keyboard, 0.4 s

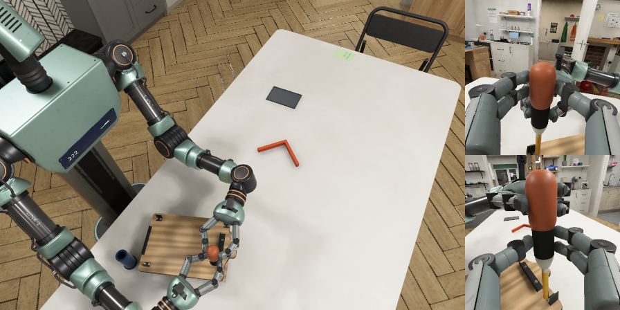R -101 871 232, 66 3 75, 75 0 -66, 23, tips 0 -19 143, 12 21 146, -12 21 145. L -93 822 243, -37 -1 -93, -93 -4 37, 27, tips 0 22 144, 12 -22 146, -12 -23 146. Base. Camera 1088, -4 83 56, 100 5 0

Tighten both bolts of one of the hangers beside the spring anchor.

R> x15 L> x15
